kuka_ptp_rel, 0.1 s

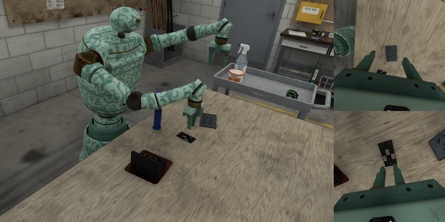R joints 82 1 -52 59 103 -136 -77, 617 -37 88, -1 2 -100, 12 99 2, 22. L joints 126 47 -89 79 157 -141 4, 565 321 310, 0 0 -100, 100 9 0, 76. Torso joints 212. Base. Camera 1035 -1034 784, -43 75 -50, 84 53 9

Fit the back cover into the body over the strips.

R: PTP_REL {A1 0.06, A2 -0.15, A3 0.15, A4 -0.57, A5 -0.47, A6 0.34, A7 -0.64}
